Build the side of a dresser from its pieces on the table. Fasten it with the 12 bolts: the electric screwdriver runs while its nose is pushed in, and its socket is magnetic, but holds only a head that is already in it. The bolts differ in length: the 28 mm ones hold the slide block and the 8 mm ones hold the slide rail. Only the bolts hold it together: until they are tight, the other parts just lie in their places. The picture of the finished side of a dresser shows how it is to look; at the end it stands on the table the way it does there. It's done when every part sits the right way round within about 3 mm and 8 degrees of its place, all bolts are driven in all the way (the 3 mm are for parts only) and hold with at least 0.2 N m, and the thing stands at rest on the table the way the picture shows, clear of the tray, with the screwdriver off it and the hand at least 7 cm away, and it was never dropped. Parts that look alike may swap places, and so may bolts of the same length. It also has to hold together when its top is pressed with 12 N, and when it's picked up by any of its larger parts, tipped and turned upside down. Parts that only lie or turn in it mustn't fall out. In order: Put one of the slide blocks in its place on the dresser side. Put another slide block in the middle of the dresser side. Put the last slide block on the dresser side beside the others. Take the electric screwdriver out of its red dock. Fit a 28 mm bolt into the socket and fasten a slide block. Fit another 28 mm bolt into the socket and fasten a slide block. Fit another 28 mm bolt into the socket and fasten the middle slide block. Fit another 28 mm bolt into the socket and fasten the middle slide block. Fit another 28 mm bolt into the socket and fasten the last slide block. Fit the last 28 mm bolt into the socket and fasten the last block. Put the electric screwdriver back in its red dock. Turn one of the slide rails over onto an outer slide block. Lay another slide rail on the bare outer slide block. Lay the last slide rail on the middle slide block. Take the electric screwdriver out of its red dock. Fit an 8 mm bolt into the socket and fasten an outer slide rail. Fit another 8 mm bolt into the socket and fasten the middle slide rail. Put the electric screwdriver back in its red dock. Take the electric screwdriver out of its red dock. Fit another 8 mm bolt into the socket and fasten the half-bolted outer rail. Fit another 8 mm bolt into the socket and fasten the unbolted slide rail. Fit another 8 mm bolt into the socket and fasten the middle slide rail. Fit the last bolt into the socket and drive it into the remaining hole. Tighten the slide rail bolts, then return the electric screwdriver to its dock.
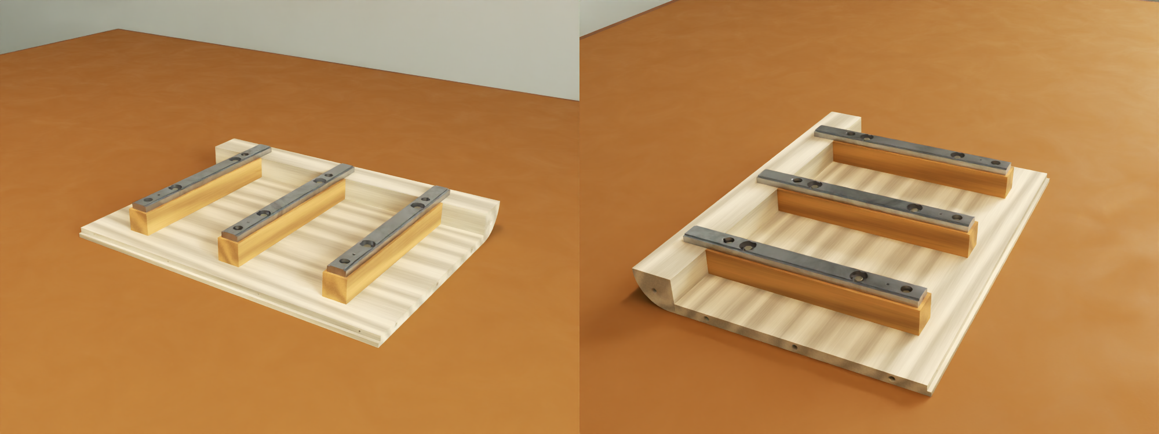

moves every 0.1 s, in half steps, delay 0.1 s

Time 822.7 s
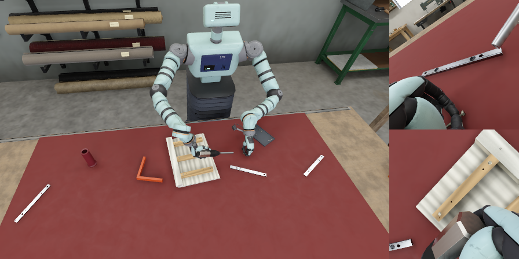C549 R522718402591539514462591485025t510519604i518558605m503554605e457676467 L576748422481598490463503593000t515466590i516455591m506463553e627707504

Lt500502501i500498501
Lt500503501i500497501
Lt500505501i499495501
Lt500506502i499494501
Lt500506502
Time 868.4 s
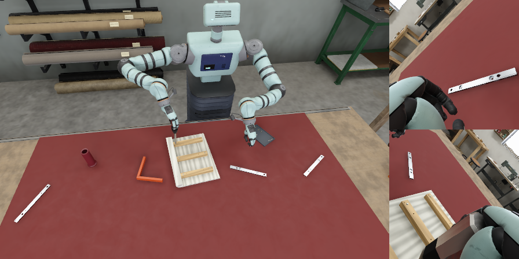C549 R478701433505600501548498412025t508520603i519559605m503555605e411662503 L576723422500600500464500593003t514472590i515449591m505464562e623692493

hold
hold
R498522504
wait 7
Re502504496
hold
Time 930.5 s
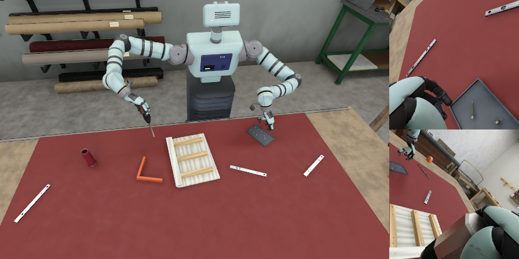C549 R443683437525596489581473449024t509520604i518558606m503554605e407638523 L605726455490598520437478575031t513492593i513433592m505463563e651688514

R499480469489518480500 L506500496495534502500t501490499i501511500
R499480469489518480500 L504498495495536502500t501490499i501511500
R499480469490518478500 L504498495495536502500t501493500i501505500
R498480471490520478500 L503500497495536502500t501495500i501504500
R496482470492520479500 L506500496494536504500t500494500
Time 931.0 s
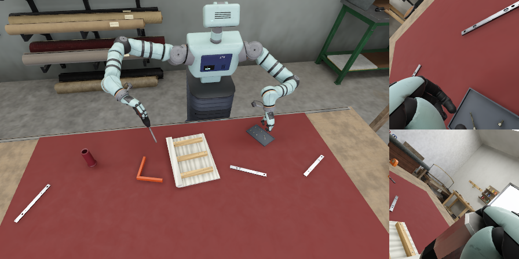C549 R443679426541588475565453440024t508520604i518558606m503554605e407640522 L606726453495598518466482592009t514477590i515447592m505463563e653695520

R494482469492520479500 L508498497494536504500t499503500i500504499m500500499
R491482467492520479500 L508498497494536504500t500499498i501508497m500500497e502516521
R488484468494520480500 L508500497496536505500t501494496i502511494
R487486470496520479500 L508500497496536505500t501490495i502510494m500500497
R487488470496520479500 L506498496496536505500t501492497i501505497m500500497
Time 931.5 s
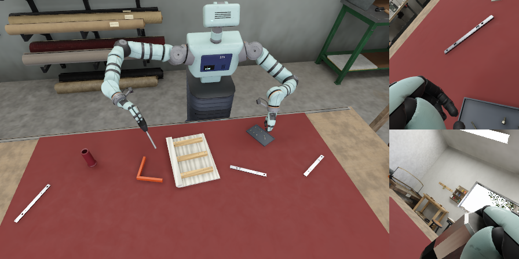C549 R441675416551576461541438433024t508520604i518558606m503554605e407644519 L607727451497599514500486599001t515473589i516455589m505463560e654698526

R485488469497520481500 L506498496496536505500t499502503i498491505m500500503
R485490469498520479500 L506498496496536505500m500501503
R487492470499522478500e501516483 L506498496498536505500
R487494470501522478500 L506498496498536505500m500500501e494508495
R486494472501520478500t506523493 L506498496498536505500
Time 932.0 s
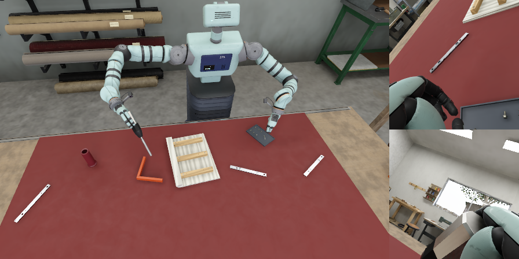C549 R436674406557565450515432428024t508520604i518558606m503554605e407648516 L609727450497599512535489593001t514471590i515451591m505464561e655699528

R487500475503520479500 L506500496498536505500
R486498474503520479500 L504498495498536505500
R488504473505520480500 L505500498499536506500
R490508474505520478500 L506498496499538506500
R493508473507518479500 L507498494499538506500
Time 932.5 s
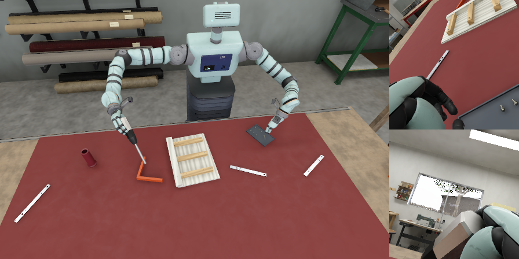C549 R432675397559555441487434426024t508519604i518558606m503554605e407654512 L610728448496599512565493576002t514472590i515450592m505464562e653700526

R493510473507518479500 L507498494500536504500
R494514475510518478500m500495499 L507498494500536504500
R495516478510518478500 L506498496502536505500
R496518479511516481500 L506498496502536505500
R501522478514516480500 L506498496502536505500
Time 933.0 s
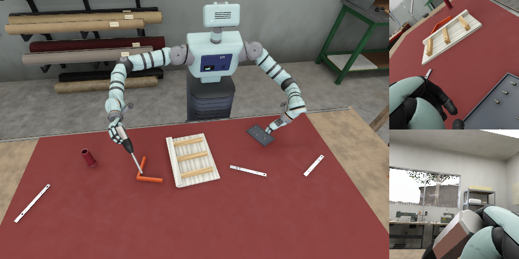C549 R429679389559548435462446425024t508520604i518558606m502554606e408662507 L611728446495599514588497548002t514472590i515450592m505464562e650698519

R505522478514516480500 L504500495502536505500
R507524479515514481500 L504500495502536505500
R510526483515512481500 L507500494503536503500
R513528486515512481500 L506502496503532503500
R518532489518512480500 L503512497501526503500
